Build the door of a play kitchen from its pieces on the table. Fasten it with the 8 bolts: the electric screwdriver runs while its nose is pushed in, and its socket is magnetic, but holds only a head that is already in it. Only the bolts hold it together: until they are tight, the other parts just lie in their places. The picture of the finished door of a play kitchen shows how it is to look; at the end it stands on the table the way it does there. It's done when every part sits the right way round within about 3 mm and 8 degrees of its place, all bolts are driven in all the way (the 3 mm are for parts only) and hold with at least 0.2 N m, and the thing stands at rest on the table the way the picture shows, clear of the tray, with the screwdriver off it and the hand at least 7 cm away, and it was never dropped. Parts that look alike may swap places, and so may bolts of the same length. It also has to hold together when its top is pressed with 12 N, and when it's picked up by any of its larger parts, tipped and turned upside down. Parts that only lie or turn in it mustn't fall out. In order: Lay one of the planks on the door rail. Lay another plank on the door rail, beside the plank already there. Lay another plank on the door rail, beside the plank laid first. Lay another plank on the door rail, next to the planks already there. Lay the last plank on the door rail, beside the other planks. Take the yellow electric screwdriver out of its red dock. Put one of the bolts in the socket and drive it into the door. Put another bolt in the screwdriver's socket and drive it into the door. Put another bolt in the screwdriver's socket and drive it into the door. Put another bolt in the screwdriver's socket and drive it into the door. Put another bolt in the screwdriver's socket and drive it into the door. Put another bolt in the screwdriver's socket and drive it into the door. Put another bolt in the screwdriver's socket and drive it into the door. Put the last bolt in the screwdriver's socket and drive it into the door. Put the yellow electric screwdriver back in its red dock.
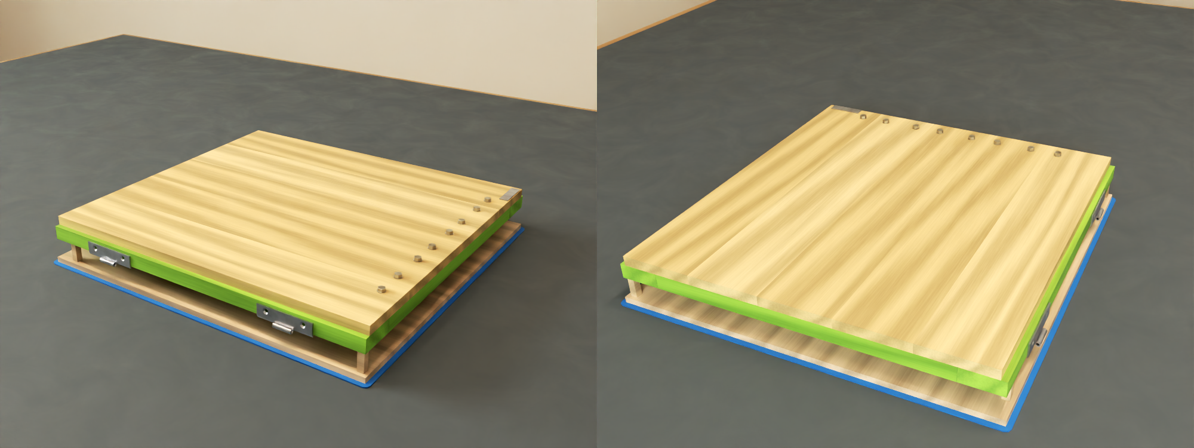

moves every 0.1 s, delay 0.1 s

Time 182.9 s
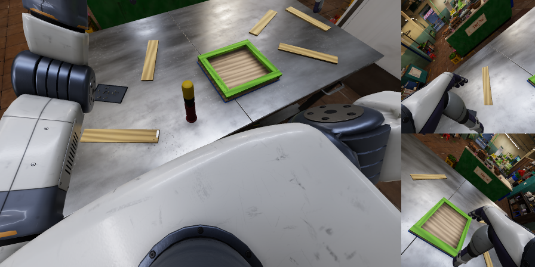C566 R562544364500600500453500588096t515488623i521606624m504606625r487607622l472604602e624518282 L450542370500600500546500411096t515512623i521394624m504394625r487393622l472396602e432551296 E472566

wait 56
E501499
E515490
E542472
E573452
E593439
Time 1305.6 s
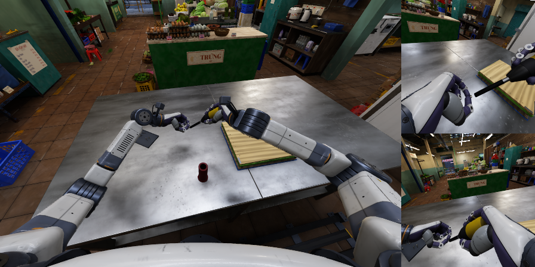C548 R506595356432569526524487596027t515524624i523565625m505566625r490543556l478542551e607591291 L484621364572565475471495404000t518459606i519447607m507456565r490458558l478459553e406614283 E500548

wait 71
Ri499486496
hold
hold
hold
hold
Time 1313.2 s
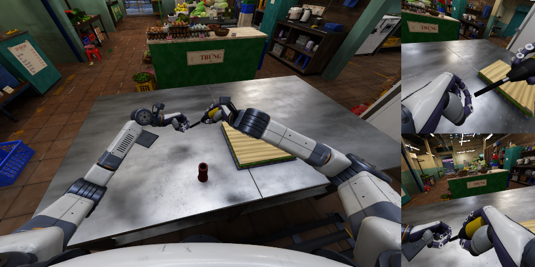C548 R506595356432569526524487596027t515524624i524565625m506566625r490543556l478542551e607591291 L484621364572565475471495404000t518459606i519447607m507456565r490458558l478459553e406614283 E500548

hold
hold
hold
hold
hold
hold
hold
Ri497486495
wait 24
Rt504529490
hold
hold
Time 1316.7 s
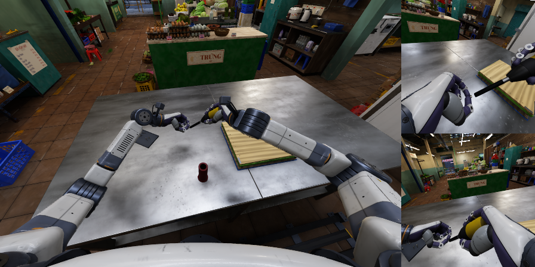C548 R506595356432569526524487596027t515524624i524565625m505566625r490543556l478542551e607591291 L484621364572565475471495404000t518459606i519447607m507456565r490458558l478459553e406614283 E500548

hold
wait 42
L501498499498498502500
L502497498496495504500
L502496498497495504500
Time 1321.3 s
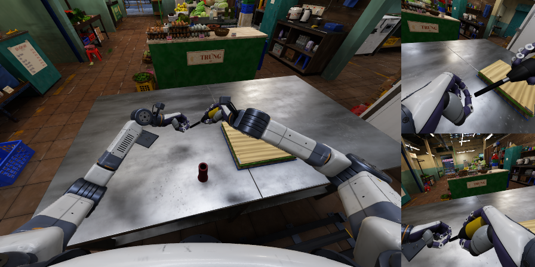C548 R506595356432569526524487596027t515524624i524565625m505566625r490543556l478542551e607591290 L484620364571566475473493404000t518459606i519447607m507456565r490458558l478459553e406613283 E500548

Rm500488495 L502497498
L502498499
L502499499
L502498499
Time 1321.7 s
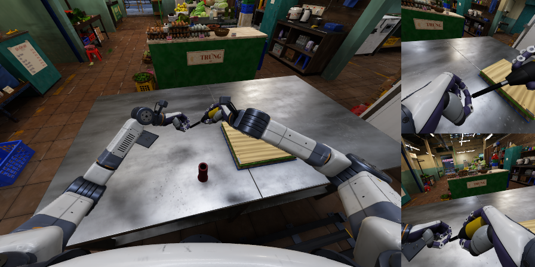C548 R506595356432569526524487596027t515524624i524565625m505566625r490543556l478542551e607591291 L485619364570568477477491403000t518459606i519447607m507456565r490458558l478459553e406613283 E500548

hold
L501498497
L501498496
L502498498
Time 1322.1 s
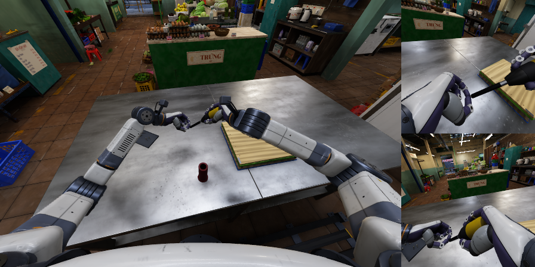C548 R506594356432569526524487596027t515524624i524565625m505566625r490543556l478542551e607591290 L486619363570568477477491403000t518459606i519447608m507456565r490458558l478459553e406613283 E500548

L503498501
L504498503
Rt503529491 L503499503
L502499501i500503498
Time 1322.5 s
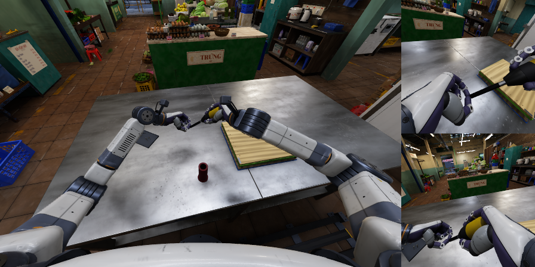C548 R506594356432569526524486596027t515524624i524565625m505566625r490543556l478542551e607591290 L486619363570568477477490403000t517459606i519447608m507456565r490458558l478459553e407613284 E500548

L500499498
Rt503529490 L500499496
L500499495
L501499498
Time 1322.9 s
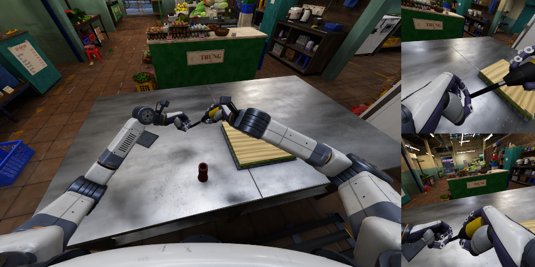C548 R506594356432569526524486596027t515524624i524565625m505566625r490543556l478542551e607591290 L486619363570568477477491403000t517459606i519446608m507456565r490458558l478459553e406613283 E500548

L502499501
L503499503
L503499504
L502499501
